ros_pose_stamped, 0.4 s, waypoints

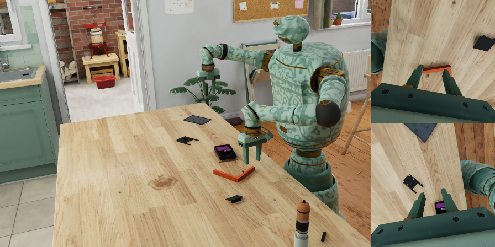R 445 -269 1011, 0 -1 -100, -100 9 0, 40. L 453 243 855, 0 0 -100, 99 15 0, 49. Base. Camera 1084 1467 1566, -26 -89 -37, -95 30 -6
right_pose: {position: {x: 0.4454, y: -0.2689, z: 1.0112}, orientation: {x: 0.674, y: -0.739, z: 0.003, w: 0.002}}
right_gripper: {position: 0.0401}
left_pose: {position: {x: 0.4529, y: 0.2428, z: 0.8554}, orientation: {x: 0.652, y: 0.759, z: -0.001, w: 0.002}}
left_gripper: {position: 0.0487}
base: {forward: 0.0000, left: 0.0000, turn_left: 0.000}

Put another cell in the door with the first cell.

right_pose: {position: {x: 0.4452, y: -0.2689, z: 1.0115}, orientation: {x: 0.674, y: -0.739, z: 0.004, w: 0.002}}
left_pose: {position: {x: 0.4380, y: 0.3833, z: 0.8514}, orientation: {x: 0.568, y: 0.823, z: -0.001, w: -0.003}}
base: {forward: 0.0000, left: 0.0001, turn_left: 0.000}
